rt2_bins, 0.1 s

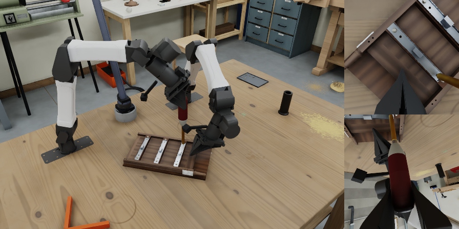R 343 70 217, 44 56 -70, -79 61 0, 35. L 410 62 34, -11 -40 -91, -96 27 0, 0. Camera 1027 -464 782, -67 47 -58, 59 81 -2

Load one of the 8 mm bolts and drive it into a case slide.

0 128 128 128 128 128 128 153 128 128 128 128 128 128 255
